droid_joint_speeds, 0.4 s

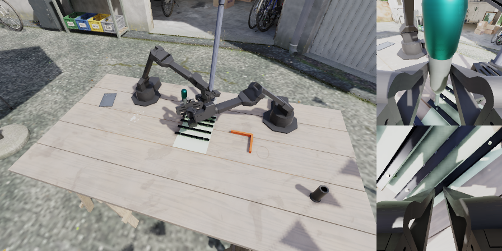R joints 78 29 84 0 67 -62, 157 -5 801, 0 0 -100, -64 -77 0, 13. L joints 54 50 48 75 87 82, 232 -107 940, -77 -58 -26, -60 80 -1, 29. Camera 1066 196 1683, -64 -22 -73, -29 96 -3

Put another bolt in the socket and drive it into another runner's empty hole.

[0.00, 0.02, 0.02, 0.00, -0.03, -0.01, 0.81, 0.00, 0.01, 0.05, 0.01, -0.01, -0.06, 0.71]
